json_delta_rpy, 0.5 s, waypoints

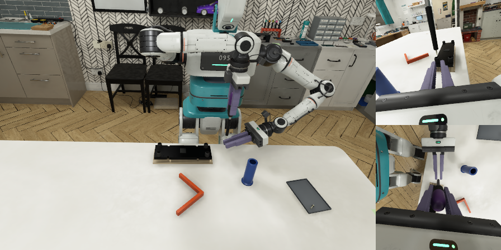R 347 14 258, 0 0 -100, 100 9 0, 31. L 347 21 79, 24 -94 -23, -97 -24 -1, 14. Base. Camera 1098 -203 718, -81 5 -58, 3 100 4

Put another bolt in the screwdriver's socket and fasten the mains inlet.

{"right": {"position": {"x": -3.9, "y": -57.5, "z": -9.2}, "rotation": {"roll": -0.2, "pitch": -0.3, "yaw": -29.5}, "grip": 0.16}, "left": {"position": {"x": 8.8, "y": -54.5, "z": 4.2}, "rotation": {"roll": 16.5, "pitch": 2.2, "yaw": -4.3}}}
